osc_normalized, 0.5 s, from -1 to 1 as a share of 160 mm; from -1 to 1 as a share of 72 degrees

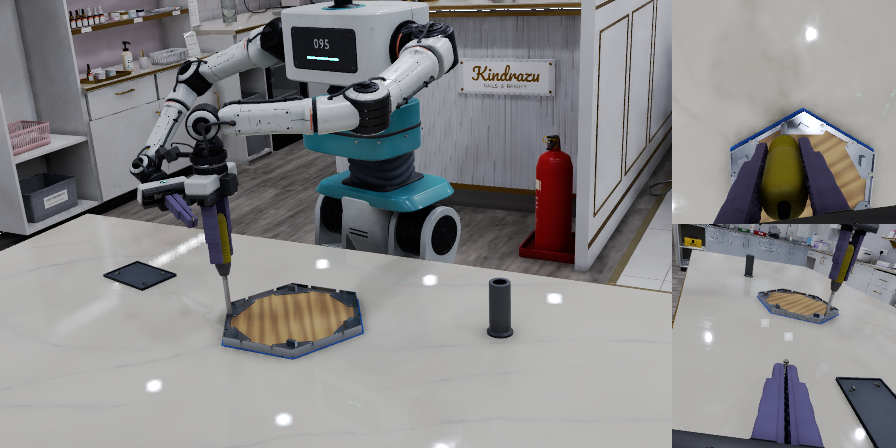R 387 -250 78, 17 94 -31, 99 -16 5, 2. L 576 119 141, 0 1 -100, -90 -44 0, 34. Base. Camera 1464 1359 721, -66 -68 -34, -70 71 -7

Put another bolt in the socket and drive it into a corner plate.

[-0.129, -0.008, 0.016, 0.058, 0.021, -0.013, 1.00, 0.004, 0.000, 0.025, 0.000, -0.002, 0.064, 0.63, 0.000, 0.000, 0.000]
